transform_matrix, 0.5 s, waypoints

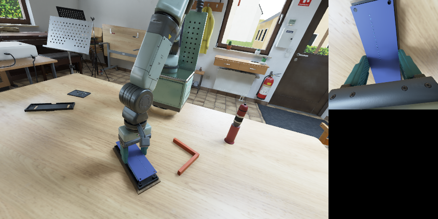R 464 60 49, 0 0 -100, 84 -54 0, 63. Camera 804 250 458, -84 -25 -49, -35 93 12
matrix: 0.544 0.839 -0.001 0.464 0.839 -0.544 0.001 0.060 0.000 -0.001 -1.000 0.049; gripper: 0.063

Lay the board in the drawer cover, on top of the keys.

matrix: 0.544 0.839 0.000 0.464 0.839 -0.544 0.001 0.059 0.001 0.000 -1.000 0.044; gripper: 0.057
